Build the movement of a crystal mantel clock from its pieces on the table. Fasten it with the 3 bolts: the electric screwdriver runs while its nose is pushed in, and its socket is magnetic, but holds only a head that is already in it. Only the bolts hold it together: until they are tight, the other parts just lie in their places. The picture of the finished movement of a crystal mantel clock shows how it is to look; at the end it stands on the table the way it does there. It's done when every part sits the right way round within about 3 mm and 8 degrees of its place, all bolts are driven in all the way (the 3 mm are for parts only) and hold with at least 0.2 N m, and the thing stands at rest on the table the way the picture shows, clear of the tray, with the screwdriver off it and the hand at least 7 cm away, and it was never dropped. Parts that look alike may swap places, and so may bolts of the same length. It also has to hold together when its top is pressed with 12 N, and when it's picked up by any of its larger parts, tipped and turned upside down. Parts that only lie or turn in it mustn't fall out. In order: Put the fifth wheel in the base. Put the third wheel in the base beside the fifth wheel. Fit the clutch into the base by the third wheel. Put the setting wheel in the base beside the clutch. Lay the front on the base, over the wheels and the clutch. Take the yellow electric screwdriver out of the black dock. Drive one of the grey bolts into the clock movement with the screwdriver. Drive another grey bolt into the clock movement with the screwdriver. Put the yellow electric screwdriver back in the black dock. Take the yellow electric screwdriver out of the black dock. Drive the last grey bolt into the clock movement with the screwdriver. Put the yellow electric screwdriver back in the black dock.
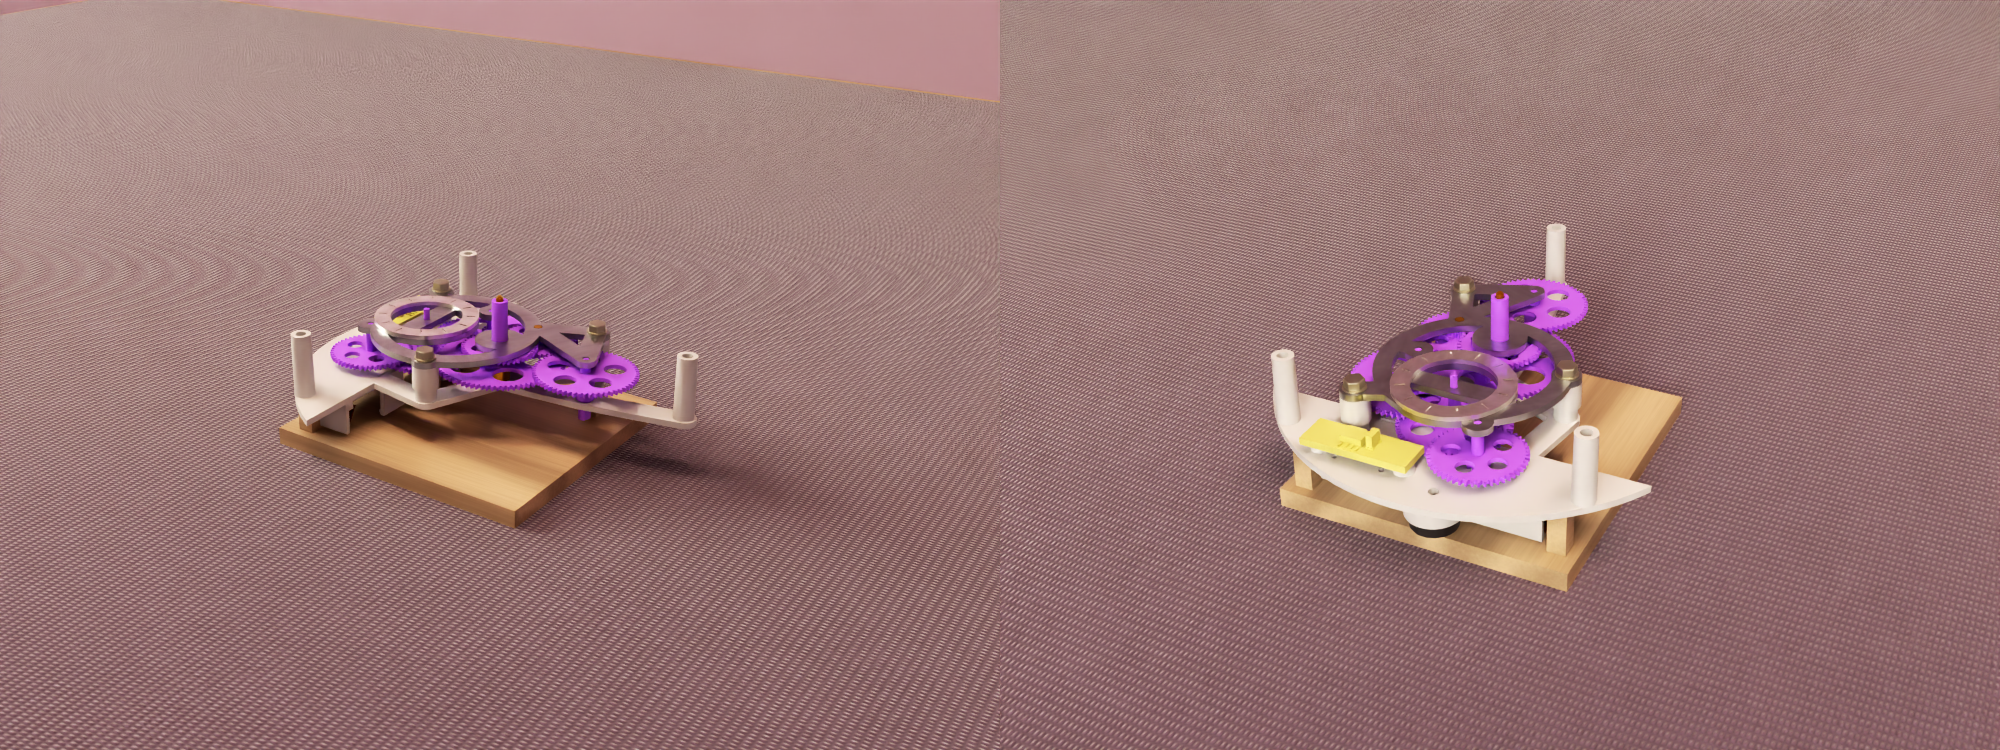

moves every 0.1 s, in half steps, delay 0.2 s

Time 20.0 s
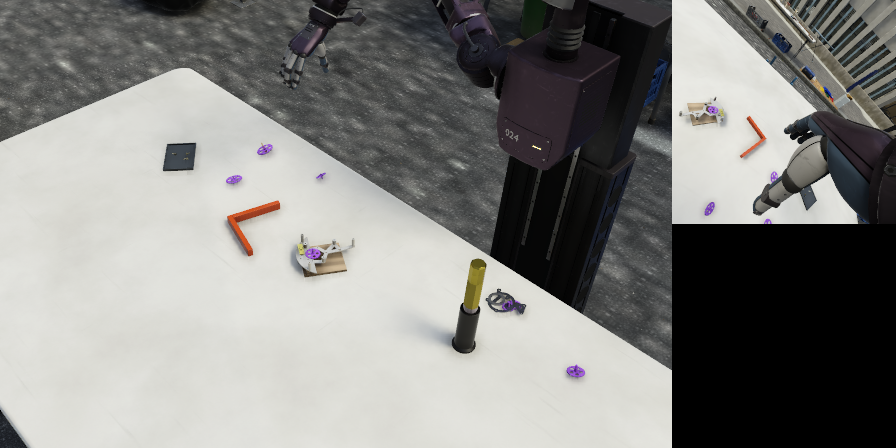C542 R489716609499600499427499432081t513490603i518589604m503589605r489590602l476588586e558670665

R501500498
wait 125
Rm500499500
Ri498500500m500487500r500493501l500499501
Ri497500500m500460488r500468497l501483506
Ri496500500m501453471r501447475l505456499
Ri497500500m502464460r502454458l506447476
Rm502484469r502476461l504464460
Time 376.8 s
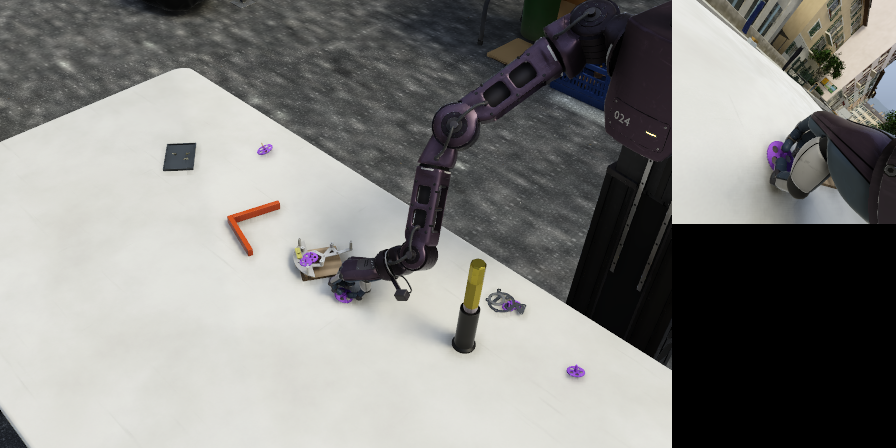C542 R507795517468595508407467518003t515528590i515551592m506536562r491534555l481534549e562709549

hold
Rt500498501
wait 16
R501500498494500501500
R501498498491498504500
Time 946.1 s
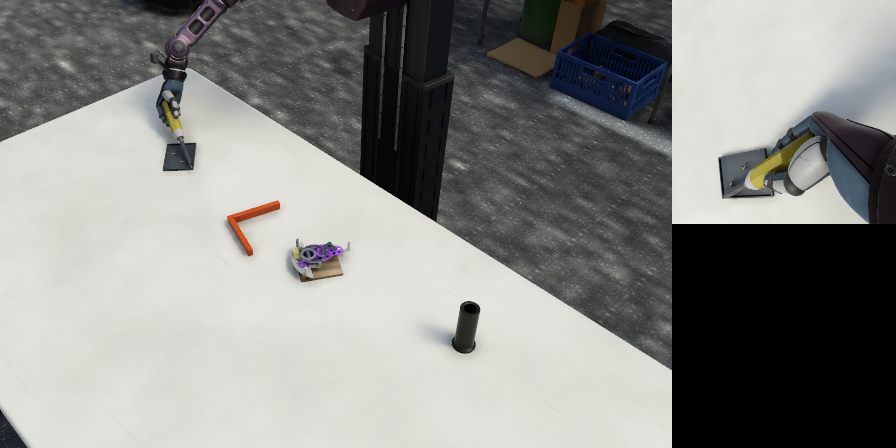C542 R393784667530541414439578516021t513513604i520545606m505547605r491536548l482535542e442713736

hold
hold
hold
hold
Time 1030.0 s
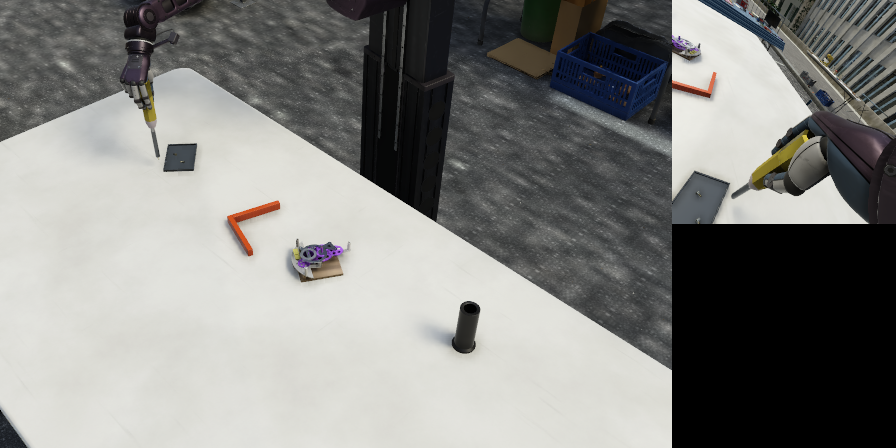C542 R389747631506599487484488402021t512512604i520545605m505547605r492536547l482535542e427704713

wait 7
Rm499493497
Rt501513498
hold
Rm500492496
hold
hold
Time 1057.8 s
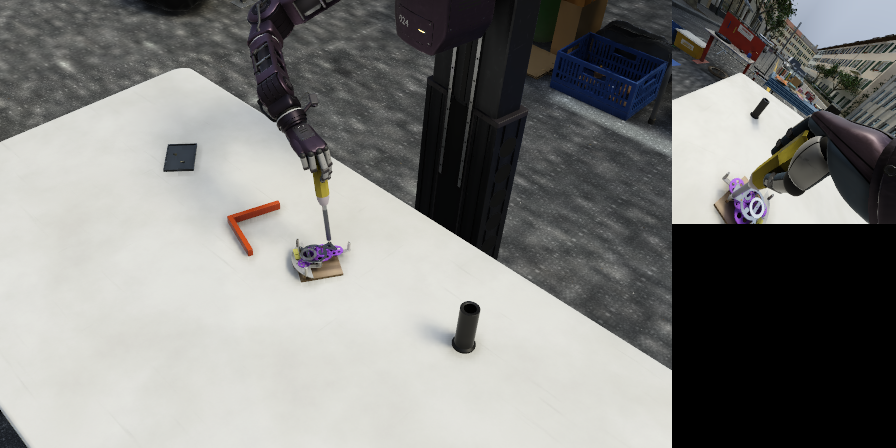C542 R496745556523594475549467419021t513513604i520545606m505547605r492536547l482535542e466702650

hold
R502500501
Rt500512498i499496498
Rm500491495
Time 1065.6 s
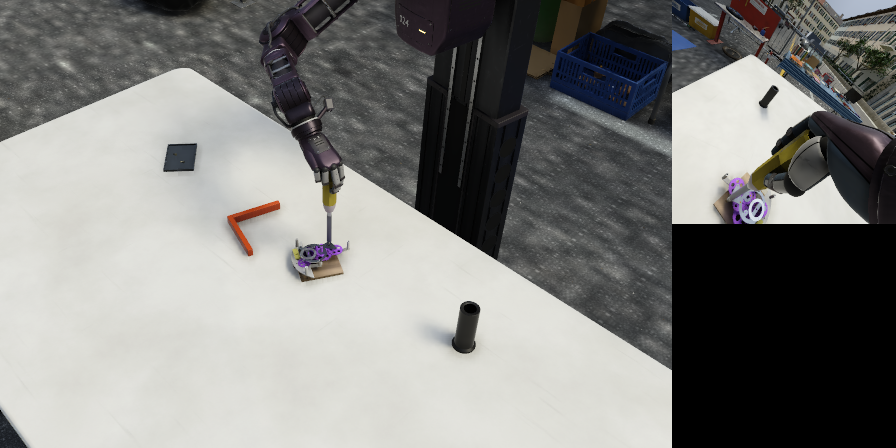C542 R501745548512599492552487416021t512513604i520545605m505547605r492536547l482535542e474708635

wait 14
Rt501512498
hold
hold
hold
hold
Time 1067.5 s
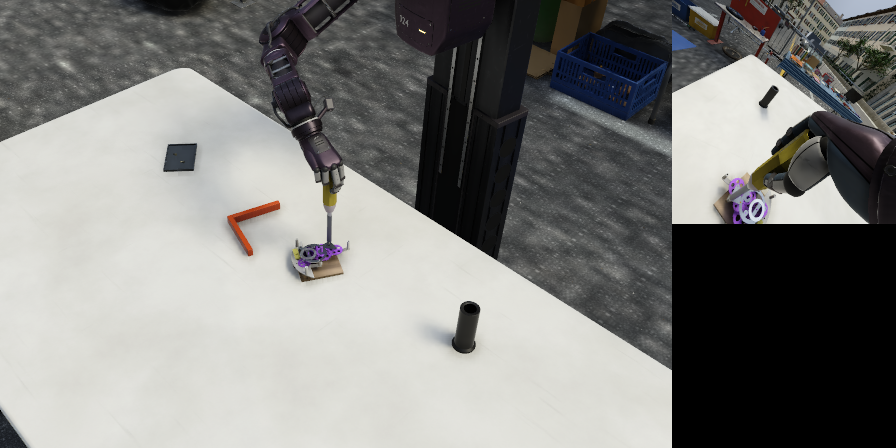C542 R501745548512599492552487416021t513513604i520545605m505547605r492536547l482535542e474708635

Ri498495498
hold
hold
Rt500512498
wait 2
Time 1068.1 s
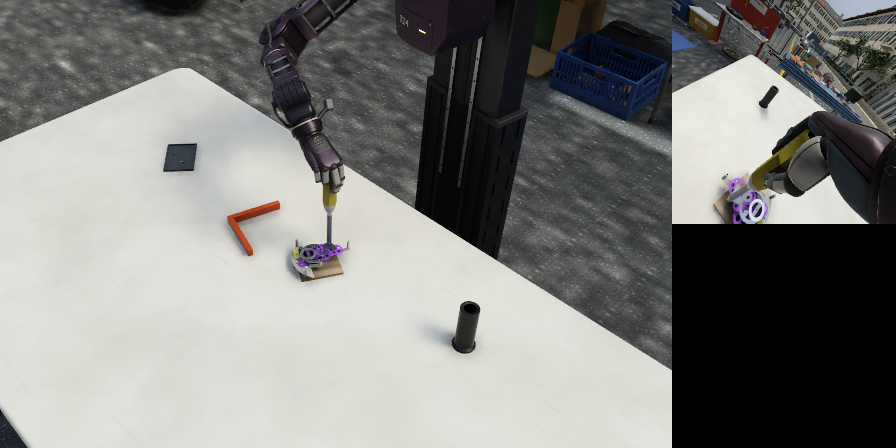C542 R501745548512599492552487416021t513513604i519545605m505547605r492536547l482535542e474708635

hold
Rt499512498
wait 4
Ri499496499
hold
hold
hold
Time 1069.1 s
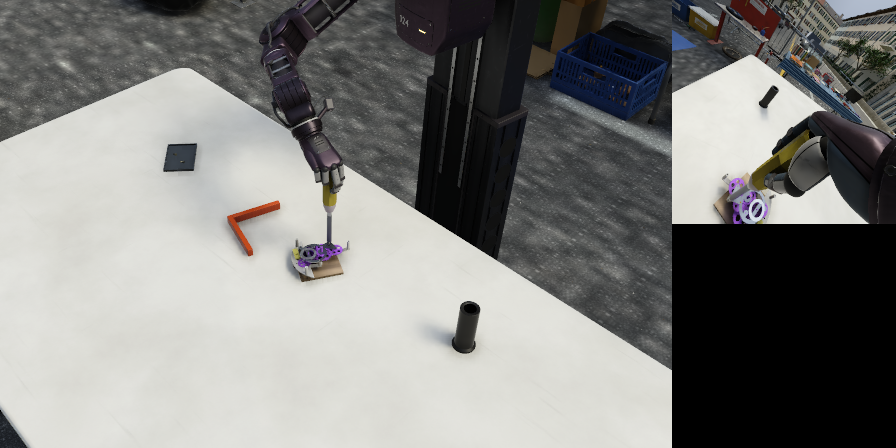C542 R501745548512599492552487415021t512513604i519545605m505547605r492536547l482535542e474708635

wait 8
R502498501
R500498504
R496500507
R496500507
R496500507
R496500507
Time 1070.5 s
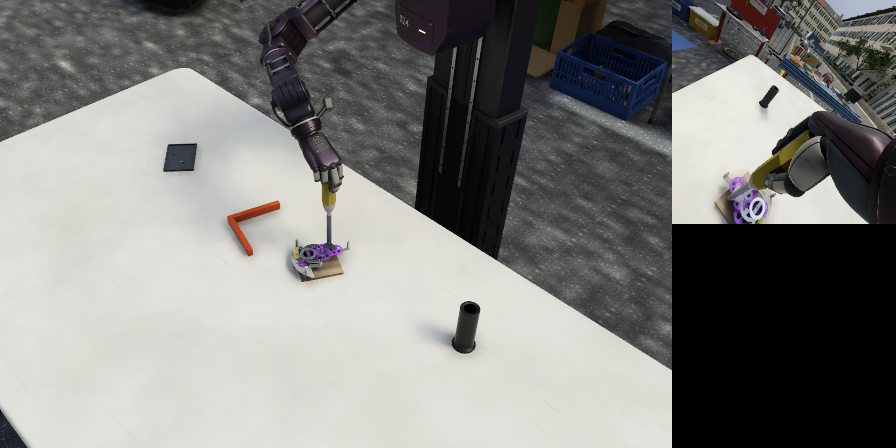C542 R500745549512599492552487416021t512513604i519545606m505547605r492536547l482535542e473708635

R497500505
R501498503
R503498499
R506498494
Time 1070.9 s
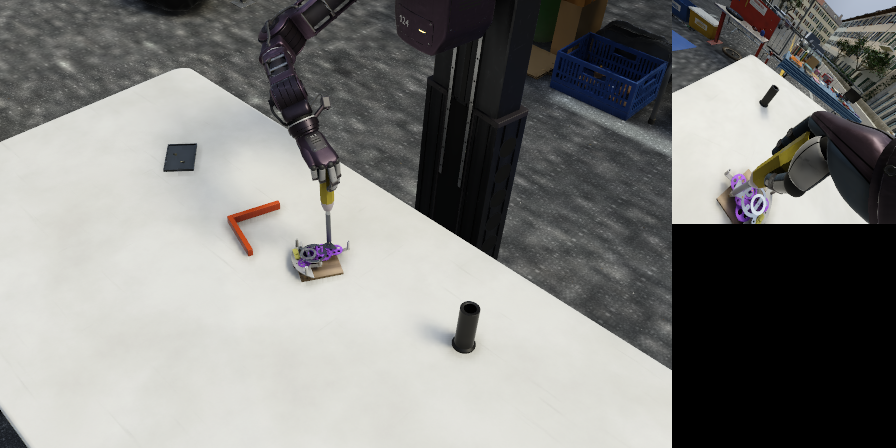C542 R499745550512599492552487416021t512513604i519545606m505547605r492536547l482535542e473708637

R510498492
R512498489
R512500489
R510498487
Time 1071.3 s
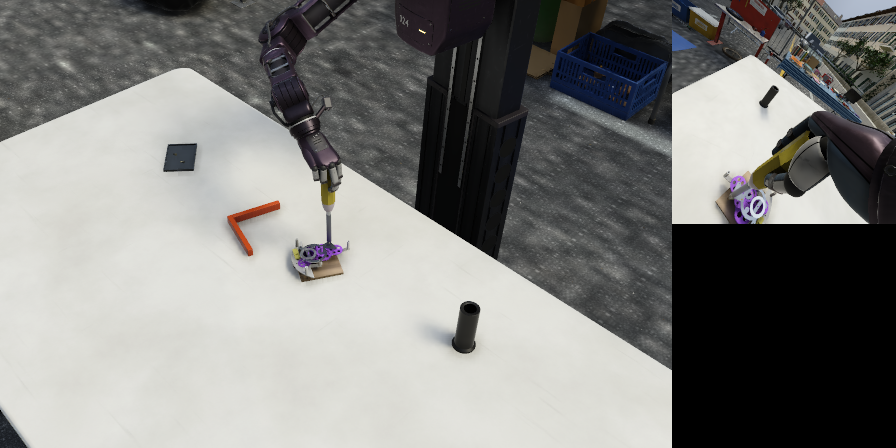C542 R500745549512599492552487416021t512513604i519545606m505547605r492536547l482535542e473708636

R512498489
R512498489
R511498490
hold
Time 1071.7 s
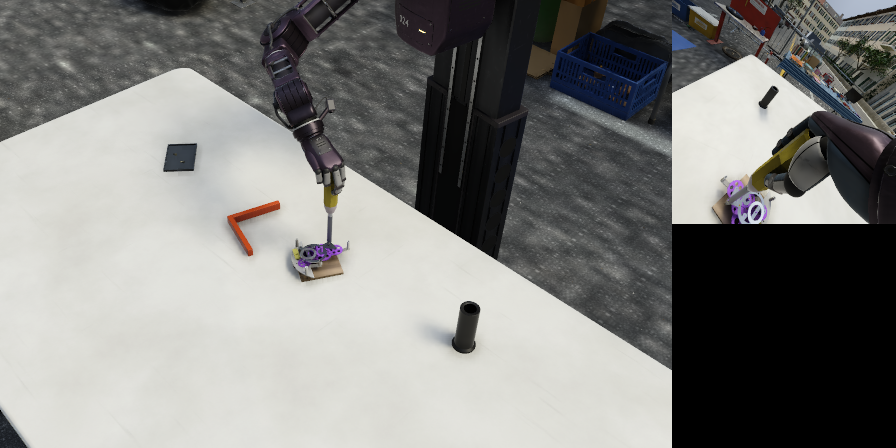C542 R502745547512599493552488415021t512513604i519545606m505547605r492536547l482535542e474708633

R503498499t500512499
R500498504
R496498507
R496498507
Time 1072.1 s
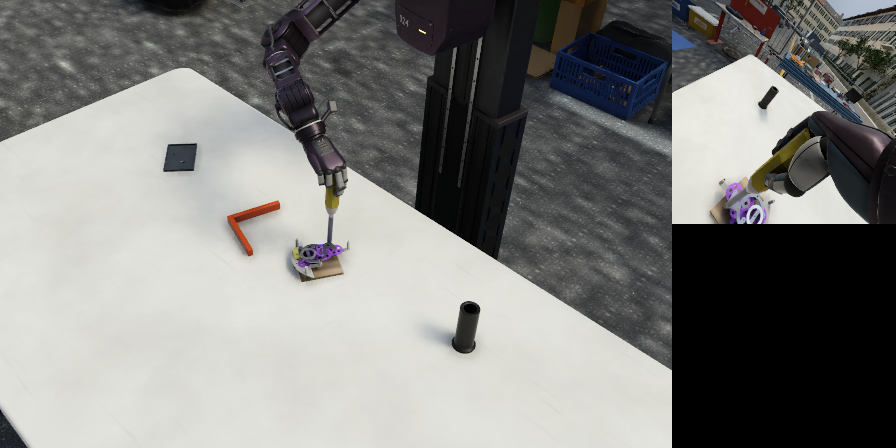C542 R503745546512599493552488415021t512513604i519545606m505548605r492536547l482535542e475708632

R496498507
R497500508
R499500506
R501498503
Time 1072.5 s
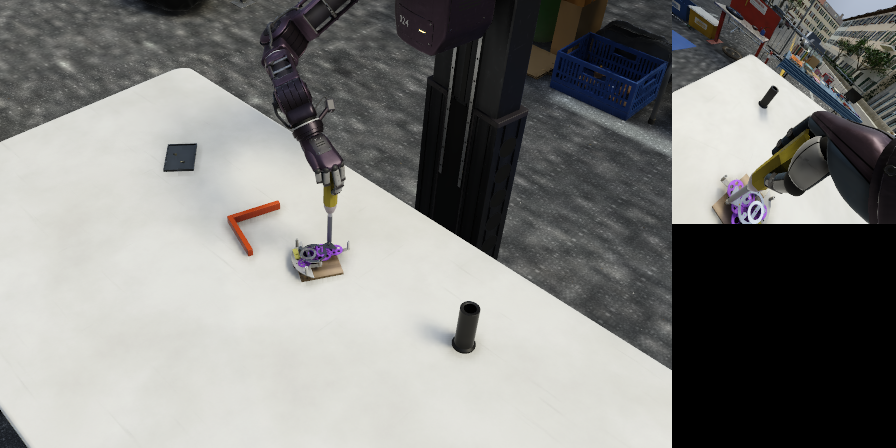C542 R501745547512599492552488416021t512513604i519545606m505548605r492536547l482535542e474708634

hold
hold
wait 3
Re531538500
hold
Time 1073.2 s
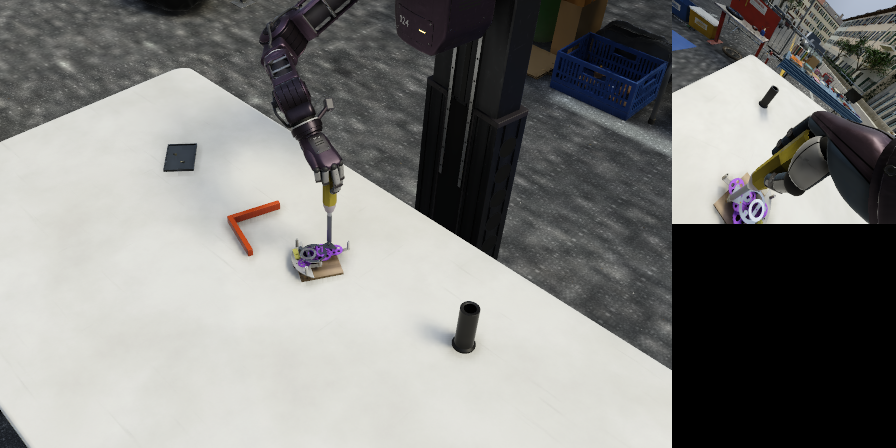C542 R501745548512599492552487416021t512513604i519545606m505548605r492536547l482535542e474708634

hold
hold
Rt501516497i499493497m500490494
R502500501t501519496i499492496m500488493
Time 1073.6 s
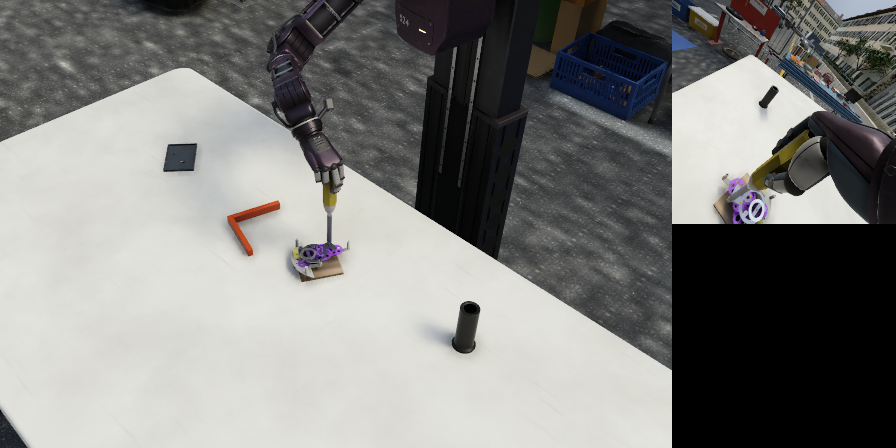C542 R501745548512599492552487416021t512513604i519545606m505548605r492536547l482535542e478713634

R503502499t501520496
R503502499i498493497m498489494
R503504499500502500500
Ri498494498
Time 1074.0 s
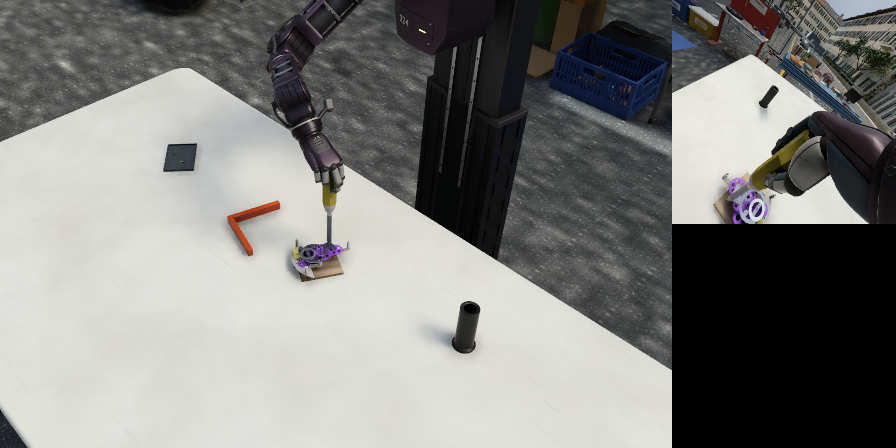C542 R501745548512599492552487415020t512513604i520544605m508547605r492536547l482535542e478713634

Ri499493497m499488494
Rt501519496i499492497
hold
hold
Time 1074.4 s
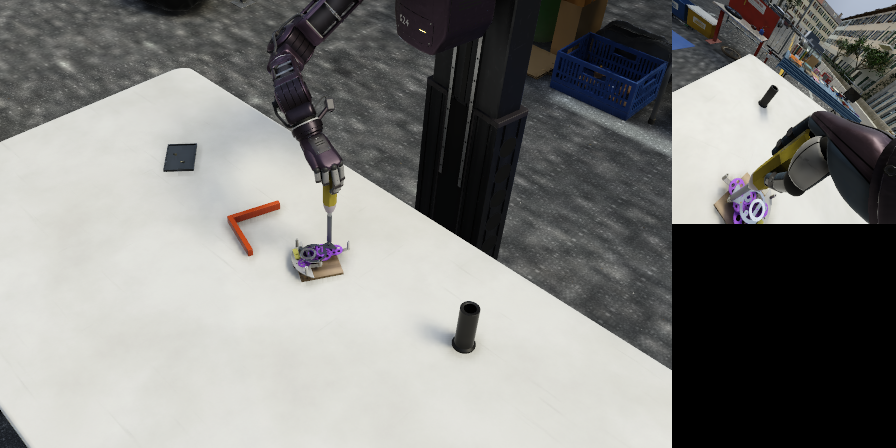C542 R501745548512599492551487415020t512513604i520545605m503547605r492536547l482535542e478713634

hold
hold
hold
Rt500519496
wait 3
R502506501500502500500t499519496m501488493
hold
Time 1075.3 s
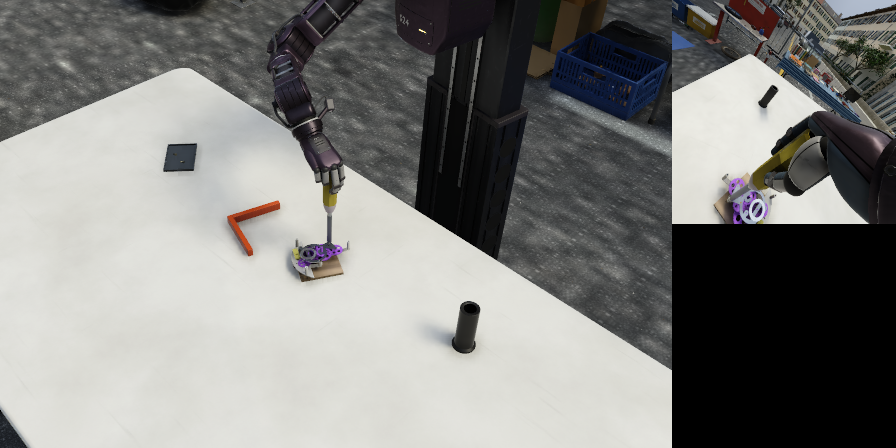C542 R501745548512599492551487415020t513514604i520545605m503547605r492536547l482535542e478713635

Rm502487493
hold
R501506498m501488494
Rm497490495
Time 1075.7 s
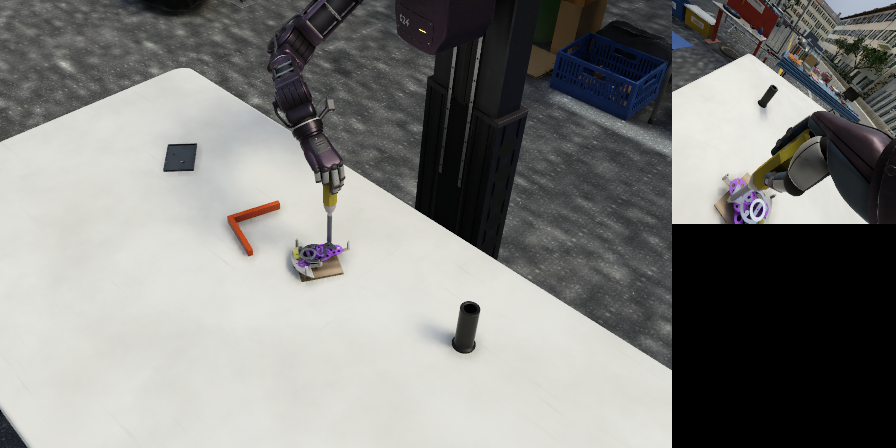C542 R501745548512599492550487415020t513513604i520544605m505547605r492536547l482535542e478713635

Rt501520496
Rm500488494
hold
hold
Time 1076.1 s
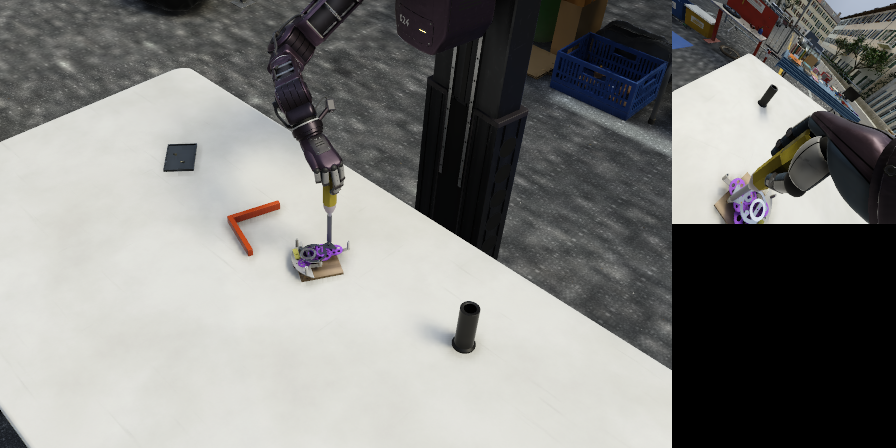C542 R501746548512599492550487415020t511513604i520544605m504547605r492536547l482535542e478713635

Rm502487493
hold
Rm501488494
R500506500500502500500m497490495
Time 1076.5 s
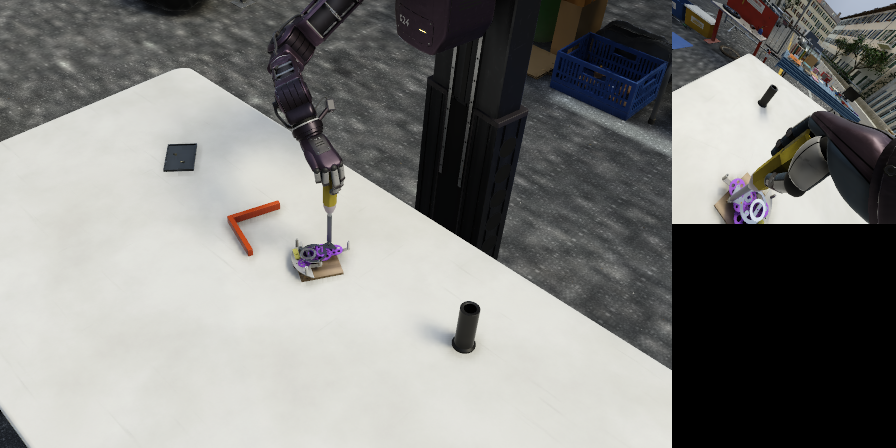C542 R501746548512599492550487415020t512513604i520544605m506547605r492536547l482535542e478713635

Rt501520496
Rt502520496
R503506499m500488494
hold
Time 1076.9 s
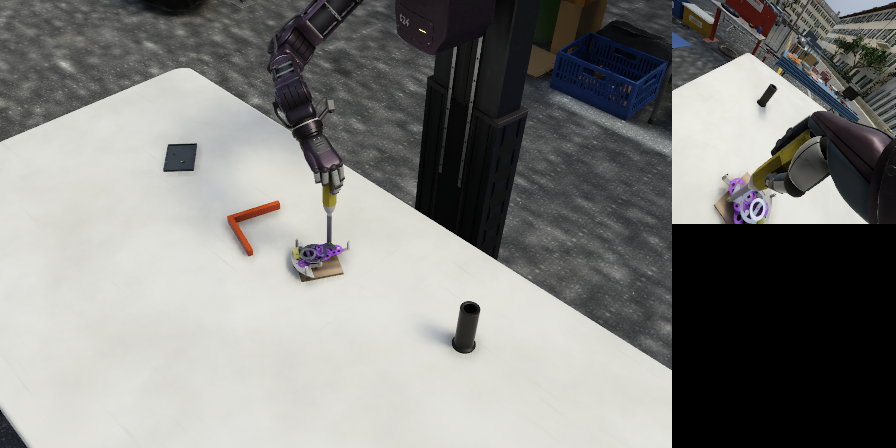C542 R501746548512599492550487414020t512513604i520544605m504547605r492536547l482535542e478713635

hold
R502508501m497490495
hold
Rt502520496
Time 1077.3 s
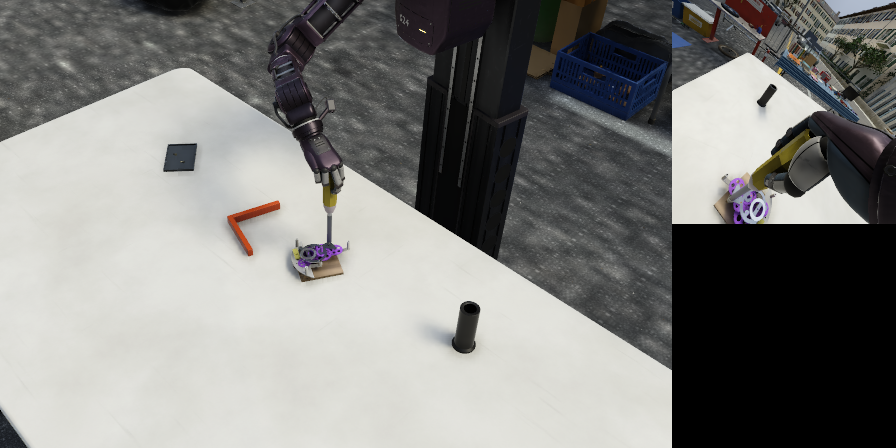C542 R501746548512599492550487414020t512513604i520544605m508547605r492536547l482535542e478713635

Rm499488494
hold
hold
Rm501488493
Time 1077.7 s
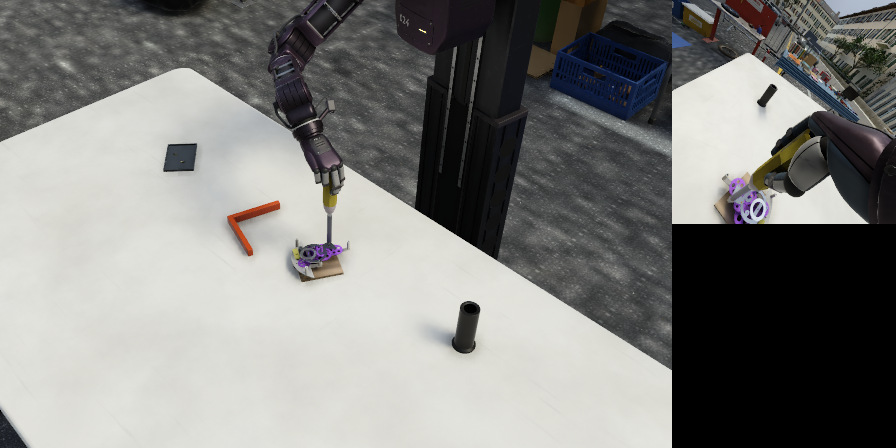C542 R501746548512599492550487414020t513513604i520544605m504547605r492536547l482535542e478713635

hold
R500508500500502500500m500488494
Rm498489495
hold
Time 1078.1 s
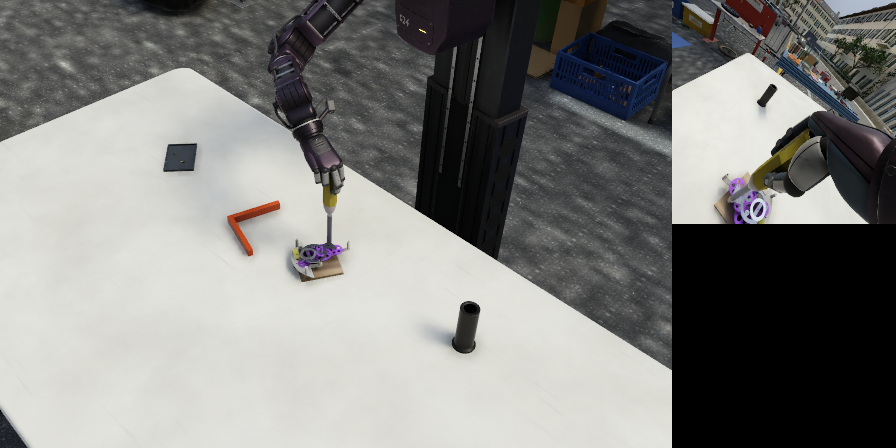C542 R501746548512599492550487414020t513513604i520544605m507547605r492536547l482535542e478713635

Rm500488494
Ri497492497
R503508499
Rm501488493
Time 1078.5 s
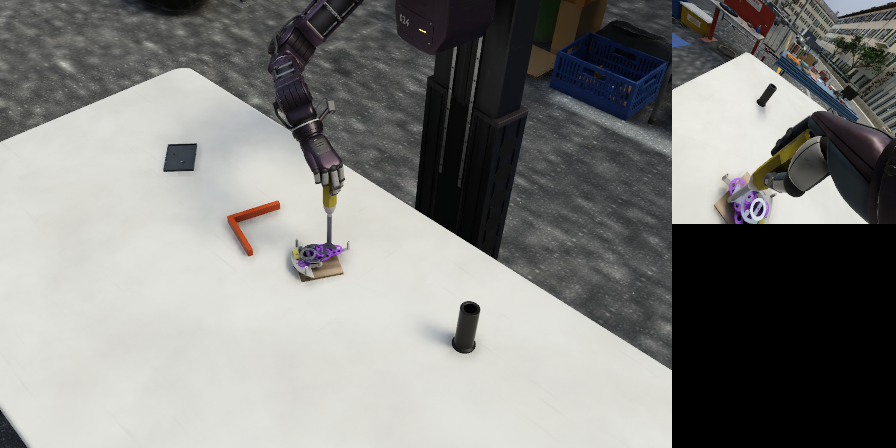C542 R501746548512599491549487414020t513513604i520544605m504547605r492536547l482535542e478714635

hold
Ri499492497m500488494
Rt500520496i499493497m497490495
R500506500502502501500
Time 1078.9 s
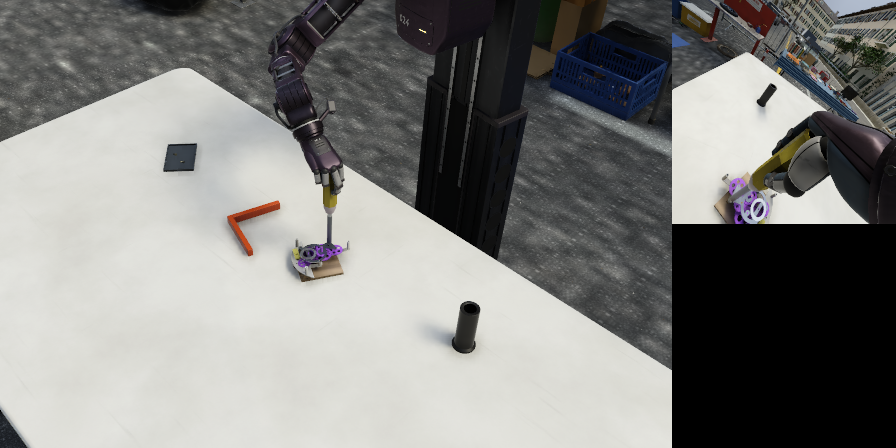C542 R501746548512599491549487414020t513513604i519544605m508547605r492536547l482535542e478714635

Rt501520496
R501506498m499488494
hold
hold
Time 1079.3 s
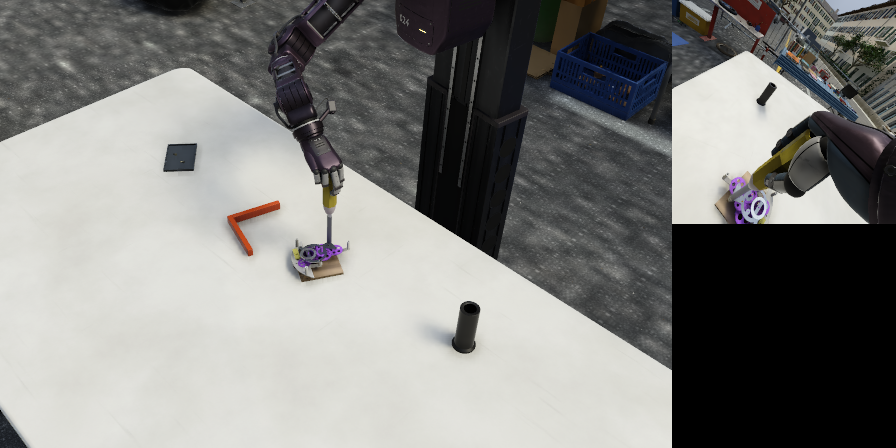C542 R501746548511599492548487413020t512513604i520544605m505547605r492536547l482535542e478714635

Rt502520496m497489494
hold
hold
R501508498m499488494
